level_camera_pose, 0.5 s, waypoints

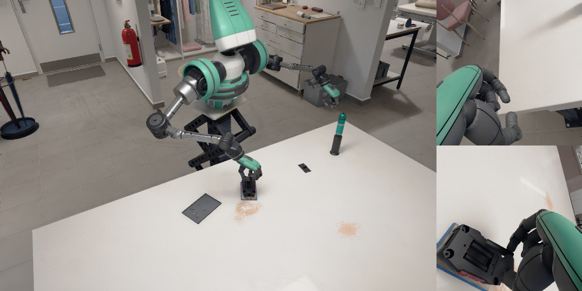R 109 905 1005, -2 97 -23, 100 0 -6, 0, tips 18 35 106, 19 55 107, 7 45 63, -10 43 56, -22 42 51. L 617 878 1596, 0 100 0, -74 0 68, 6, tips 18 -32 107, 18 -62 108, 6 -44 74, -10 -40 66, -22 -39 59. Base. Camera 1738, -2 58 82, 100 4 0
R527726501498597477600500494000t500500500i500500500m500500500r500500500l500500500 L654719649500600500426500568006t500500500i500500500m500500500r500500500l500500500 B500500500

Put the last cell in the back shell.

R525731502498597477600501496001t501505499i501495497 Li499500500
